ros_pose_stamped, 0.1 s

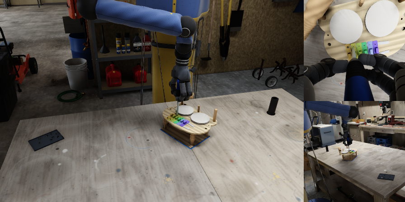R 578 173 195, 7 -3 -100, 74 67 4, 14, tips 0 -21 157, 15 16 160, -15 16 160. Base. Camera 1640 344 793, -83 -24 -50, -28 96 0
pose: {position: {x: 0.5776, y: 0.1725, z: 0.1953}, orientation: {x: 0.405, y: 0.913, z: 0.002, w: 0.039}}
gripper: {position: 0.0140}
thumb: {thumb_x: 0.0000, thumb_y: -0.0205, thumb_z: 0.1574}
index: {index_x: 0.0152, index_y: 0.0158, index_z: 0.1596}
middle: {middle_x: -0.0152, middle_y: 0.0161, middle_z: 0.1601}
base: {forward: 0.0000, left: 0.0000, turn_left: 0.000}

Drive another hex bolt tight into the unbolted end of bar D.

pose: {position: {x: 0.5775, y: 0.1723, z: 0.1963}, orientation: {x: 0.405, y: 0.914, z: 0.002, w: 0.039}}
gripper: {position: 0.0005}
thumb: {thumb_x: 0.0000, thumb_y: -0.0036, thumb_z: 0.1466}
index: {index_x: 0.0152, index_y: 0.0015, index_z: 0.1522}
middle: {middle_x: -0.0152, middle_y: 0.0031, middle_z: 0.1539}
base: {forward: 0.0000, left: 0.0001, turn_left: 0.000}
